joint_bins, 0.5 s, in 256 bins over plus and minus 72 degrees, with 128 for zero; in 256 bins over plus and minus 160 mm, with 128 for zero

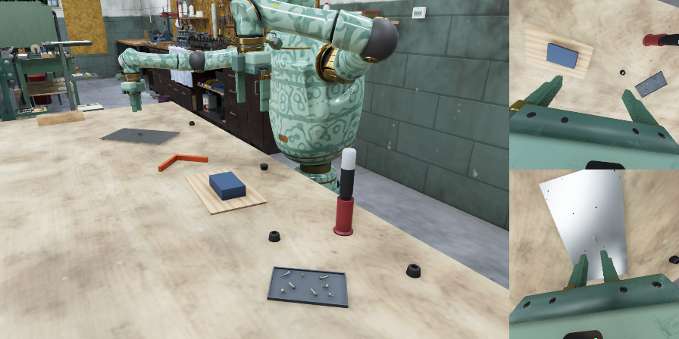R joints 87 56 -62 53 114 -118 80, 570 -548 891, 0 0 -100, -72 -69 0, 24. L joints 134 63 -101 107 154 -127 90, 461 328 1059, 0 0 -100, 0 100 0, 110. Torso joints 239. Base. Camera 901 1149 1251, -44 -82 -37, -88 48 -2

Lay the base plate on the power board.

117 125 129 123 119 144 117 56 128 128 128 128 128 128 128 255 128 128 128 128
